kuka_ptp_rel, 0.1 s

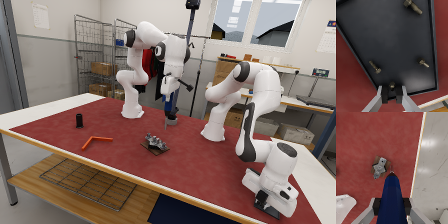R joints 36 15 10 94 -3 71 -43, 508 96 363, 0 0 -100, 100 0 0, 34. L joints -26 40 2 113 -3 28 -58, 613 602 15, -1 -1 -100, 59 81 -1, 12. Camera 1262 304 576, -90 -25 -35, -31 94 13

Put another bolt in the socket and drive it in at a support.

R: GRIP(24.2)
L: GRIP(0.2)
